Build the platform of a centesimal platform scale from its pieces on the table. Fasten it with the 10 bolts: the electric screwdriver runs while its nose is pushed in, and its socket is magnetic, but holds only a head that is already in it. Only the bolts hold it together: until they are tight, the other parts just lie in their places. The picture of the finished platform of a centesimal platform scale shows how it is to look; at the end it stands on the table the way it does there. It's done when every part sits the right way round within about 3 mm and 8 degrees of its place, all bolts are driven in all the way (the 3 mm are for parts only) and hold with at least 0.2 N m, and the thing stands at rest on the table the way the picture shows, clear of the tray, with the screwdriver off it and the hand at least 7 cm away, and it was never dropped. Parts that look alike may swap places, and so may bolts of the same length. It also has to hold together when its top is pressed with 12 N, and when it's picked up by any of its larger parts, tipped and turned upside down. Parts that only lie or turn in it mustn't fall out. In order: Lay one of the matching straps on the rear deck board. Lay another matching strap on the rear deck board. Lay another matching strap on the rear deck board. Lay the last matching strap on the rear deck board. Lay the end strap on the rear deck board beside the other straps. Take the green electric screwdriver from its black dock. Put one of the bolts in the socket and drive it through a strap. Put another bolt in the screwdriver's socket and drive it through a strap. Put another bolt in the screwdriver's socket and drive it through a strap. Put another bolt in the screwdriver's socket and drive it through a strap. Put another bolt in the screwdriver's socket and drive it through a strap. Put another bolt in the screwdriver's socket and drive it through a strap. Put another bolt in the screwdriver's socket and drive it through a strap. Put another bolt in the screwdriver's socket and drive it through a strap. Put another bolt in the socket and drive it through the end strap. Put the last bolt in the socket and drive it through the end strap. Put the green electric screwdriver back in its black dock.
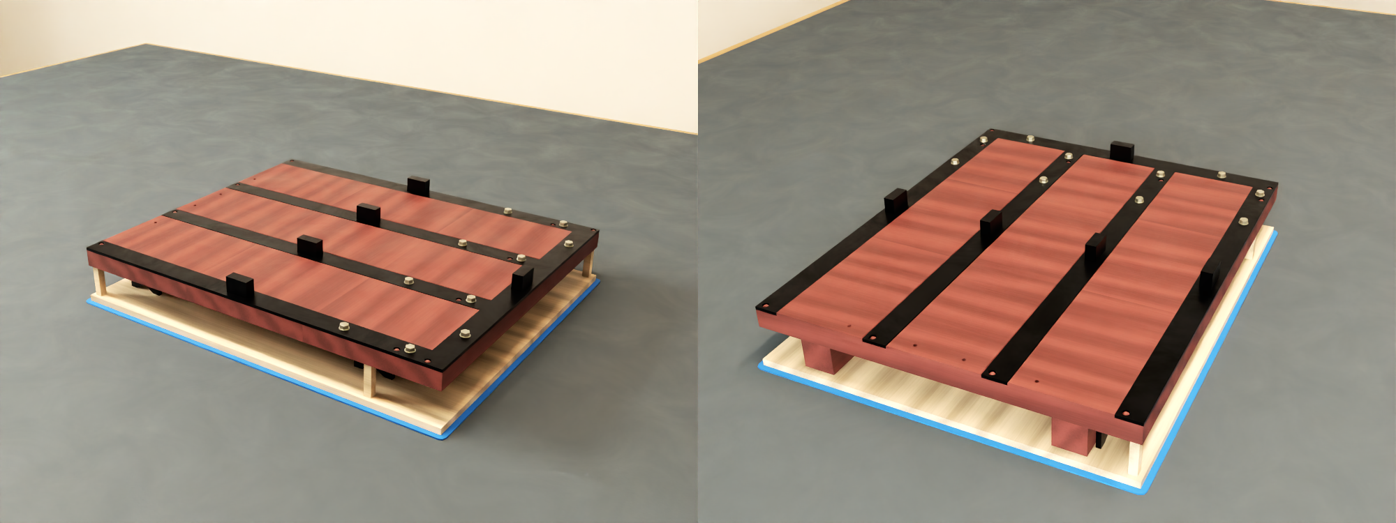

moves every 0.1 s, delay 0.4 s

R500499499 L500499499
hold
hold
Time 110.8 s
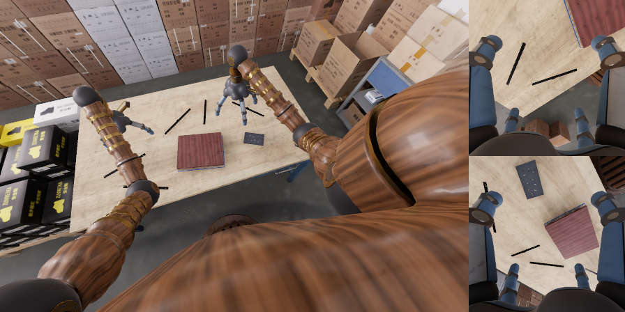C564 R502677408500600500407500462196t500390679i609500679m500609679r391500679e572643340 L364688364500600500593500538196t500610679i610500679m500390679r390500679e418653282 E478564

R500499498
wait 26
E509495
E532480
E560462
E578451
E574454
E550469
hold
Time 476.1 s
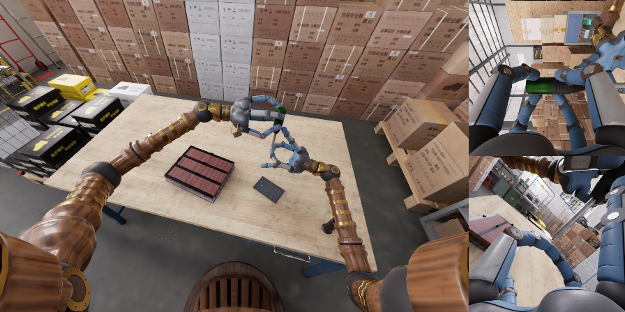C551 R541645378408481533534500594000t500493662i635500667m500507662r366500667e603670251 L541600378599501490492571430044t500533677i532501678m498470677r469499677e389621324 E500550

Lt497476487
Lt497476487
Lt497476487
Lt497476487
Lt497476487
Lt497476487
Lt497476487
Lt497476487
Lt497476487
Lt497476487
Lt497476487
Lt497476487
Lt497476487
Lt497476487
Lt497476487
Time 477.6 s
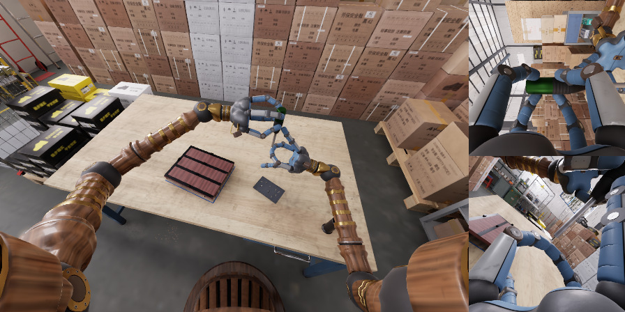C551 R541645378408481533534500594000t500493662i635500667m500507662r366500667e603670251 L541600378599501490492571430044t500533677i532501678m498470677r469499677e389621324 E500550

Lt497476487
Lt497476487
Lt497476487
Lt497476487
Lt497476487
Lt497476487
Lt497476487
Lt497476487
Lt497476487
Lt497476487
Lt497476487
Lt497476487
Lt497476487
Lt497476487
Lt497476487
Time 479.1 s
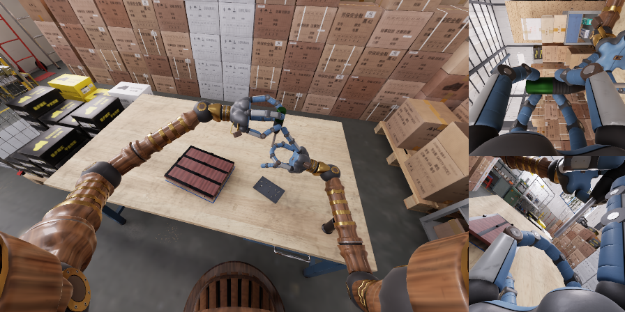C551 R541645378408481533534500594000t500493662i635500667m500507662r366500667e603670252 L541600378599501490492571430044t500533677i532501678m498470677r469499677e389621324 E500550

Lt497476487
Lt497476487
Lt497476487
Lt497476487
Lt497476487
Lt497476487
Lt497476487
Lt497476487
Lt497476487
Lt497476487
Lt497476487
Lt497476487
Lt497476487
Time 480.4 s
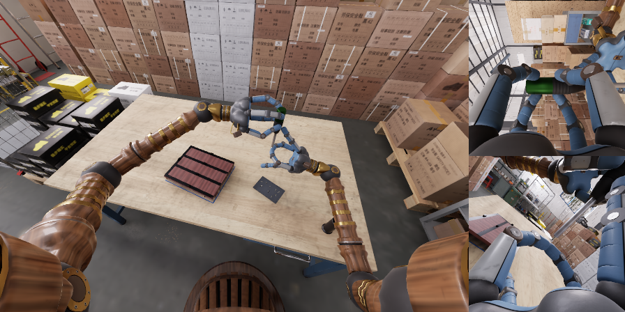C551 R541645378408481533534500594000t500493662i635500667m500507662r366500667e603670251 L541600378599501490492571430044t500533677i532501678m498470677r469499677e389621324 E500550

Lt497476487
Lt497476487
Lt497476487i468481480
Lt497476487
Lt497476487
Lt497476487
Lt497476487
Lt497476487
Lt497476487
Lt497476487
Lt497476487
Lt497476487
Lt497476487
Lt497476487
Lt497476487
Lt497476487
Lt497476487
Lt497476487
Lt497476487
Lt497476487
Lt497476487
Lt497476487
Rm500498499 L499499499t497476487
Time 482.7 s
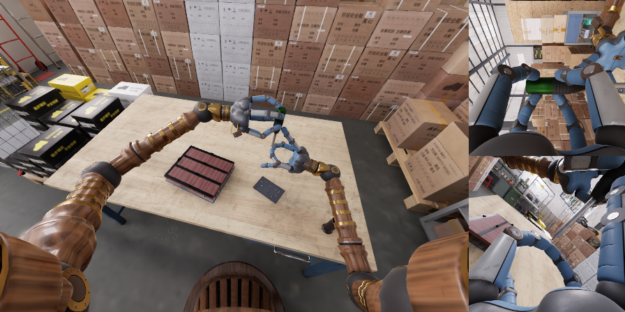C551 R541645378408481533534500594000t500493662i635500667m500507662r366500667e603670251 L541600378599501490492571430044t500533677i532501677m498470677r469499677e389621324 E500550

R506501496t500505496m500492494 L492498501t497476487
R515504492500500499500t500510492i503500498m500485488r497500498 L482497505500499500500t497476487
R517511490500500490500t500511491i500501500m500484486r500500499 L471501511500498500500t497476487
R512519489500500480500t500513489i498500502m500481482r502500502e533485493 L464507515500497499500t497476487e487508485
R505524491499500473500t500511491i495500504m500483485r505500503 L460513517500497499500t497476487
R498526493499499470500t500513489m500480482r502500501 L460517518500497500500t497476487
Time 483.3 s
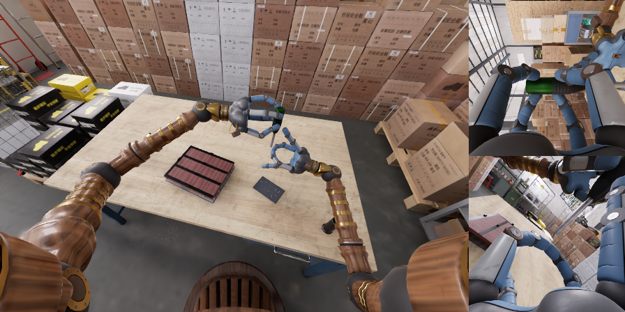C551 R544646377408481533534500594000t500494661i634500667m500505661r366500667e603670250 L537600380600502491492571430044t500533677i532501677m498470677r469499677e387622322 E500550

R494526494499498469500t500510491i499500500m500483485r499500499 L460519518500497500500t497476487e491509485
R492526495499497468500t500504496i509500493m500492493r491500493 L460519518500497500500t497476487
R492526495499496469500t500495501m500504501r487500490 L459520517501497500500t497476487
R493525495498495469500t500497502i518500485m500503502r487500490 L459520517501497500500t497476487e493507489
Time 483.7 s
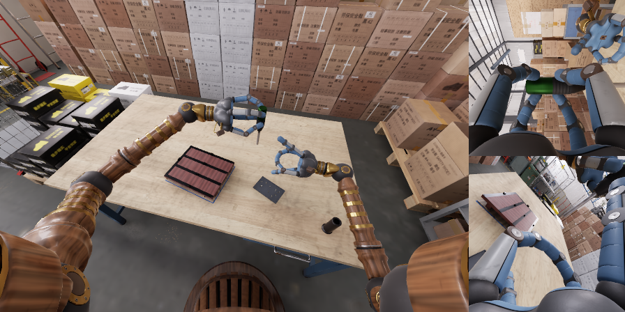C551 R547656374406511533532490594000t500495661i632500669m500505661r370500670e614665247 L522604387600501495496571430044t500533677i532501677m498470677r469499677e382625317 E500550

R493525495497494469500t500493501i513500489m500508502r491500493 L461520517500497500500t497476487
R492526495497493470500t500498501i511500490m500503502 L461520517500497501500t497476487
R490526494496492470500t500496500i509500492m500505500e513466556 L461521516500497501500t497476487e497503494
R490525494495492470500t500499500i505500496m500502500 L460520517500497500500t497476487
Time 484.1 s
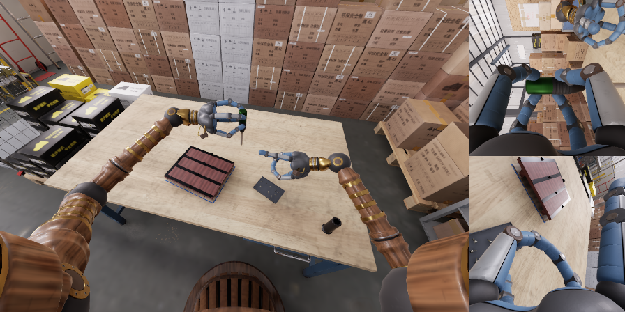C551 R544670372420553528519479596000t500492662i634500668m500507661r360500663e631653253 L504614395600501500499571430044t500533677i532501677m498470677r469499677e378630309 E500550

R490524496495492471500t500497500i505500496m500503500 L461520518500497500500t497476487e499500499
R491525497494491472500 L462519519500497500500t497476487
R493522497494492475500 L461519519500497500500t497476487
R495518498494493479500 L461521519500497500500t497476487e501496506
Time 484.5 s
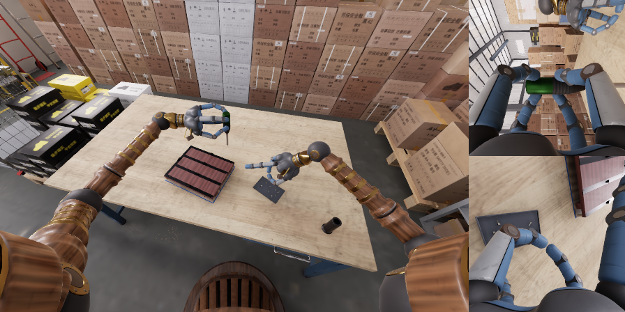C551 R542683370450585517498479598005t500488663i643500661m500512663r354500658e640639273 L487623403600501504502571430044t500533677i532501677m498470677r469499677e375633304 E500550

R497515498495494484500 L461520518500497501500t497476488
R498511499497496489500 L460519518500497501500t497476487
R500505499498498494500e489493516 L462520517500497500500t497476487e506492512
R501501499 L464520517500497500500t497476487
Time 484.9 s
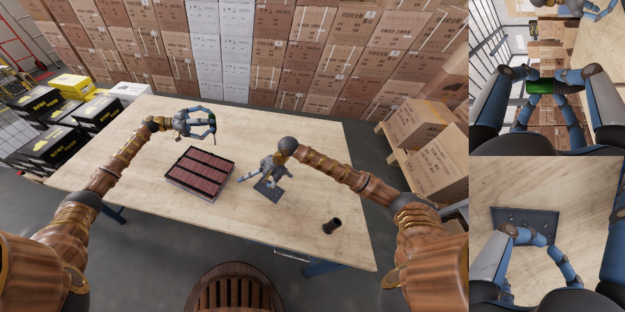C551 R540695368486599505480492598010t500485663i645500659m500514663r355500658e635627299 L469633412600500509506571430044t500533677i532501677m498470677r469499677e376633303 E500550

L472521514500497501500t497476487
L484524509500497501500t497476487
L494522503t497476488
L499517499500498500500t497476488
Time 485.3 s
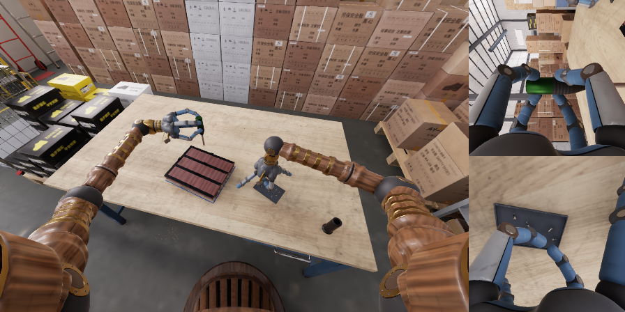C551 R540699368500600500474500597010t500485663i645500659m500514663r355500658e628623311 L452643420599500513509571430044t500533677i532501677m498470677r469499677e376631306 E500550

L501509498t497476487
Lt497476487
Lt497476487
Lt497476487
